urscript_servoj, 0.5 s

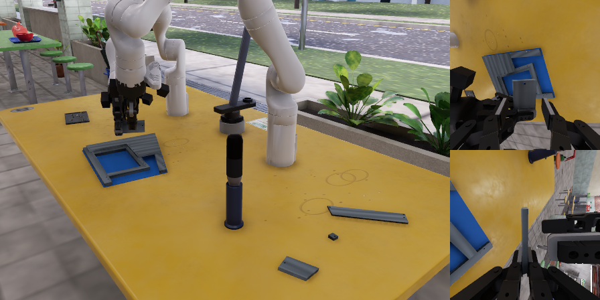R joints 43 38 10 113 -133 34 -122, 521 134 167, 41 71 -57, 28 50 82, 5. L joints 9 31 11 92 -34 72 -136, 494 176 205, -15 -45 -88, 43 77 -47, 54. Camera 914 1144 536, -56 -73 -39, -79 61 0
servoj([0.7510, 0.6649, 0.1716, 1.9646, -2.3251, 0.5862, -2.1240]) # right
rq_move(239) # right
servoj([0.1599, 0.5452, 0.1954, 1.6027, -0.5914, 1.2532, -2.3749]) # left
rq_move(93) # left

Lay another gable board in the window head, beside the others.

rq_move(255) # right
servoj([0.1782, 0.5596, 0.1899, 1.6474, -0.6059, 1.1957, -2.3714]) # left
